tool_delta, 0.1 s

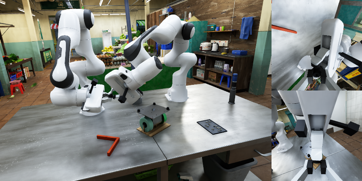R -149 298 823, 100 6 6, 4 27 -96, 15. L -129 284 820, -81 57 15, -59 -77 -24, 14. Camera 541, -1 31 95, 100 5 0

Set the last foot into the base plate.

R500500500500500500512 L500500500500500500486
